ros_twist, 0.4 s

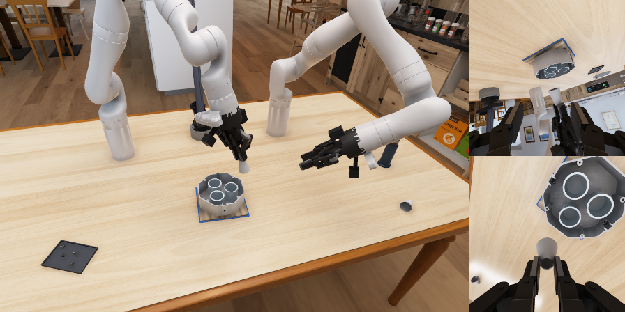R 416 36 955, 12 27 -96, -85 -47 -24, 17. L 495 218 953, -35 -74 -57, 80 -55 24, 57. Camera 1028 -170 1438, -76 24 -61, 28 96 2

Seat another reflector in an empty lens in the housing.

right_twist: {linear: {x: -0.010, y: -0.039, z: -0.103}, angular: {x: -0.50, y: 0.22, z: 0.00}}
right_gripper: {position: 0.013}
left_twist: {linear: {x: 0.052, y: 0.155, z: -0.031}, angular: {x: 0.12, y: -0.80, z: -0.60}}
left_gripper: {position: 0.054}
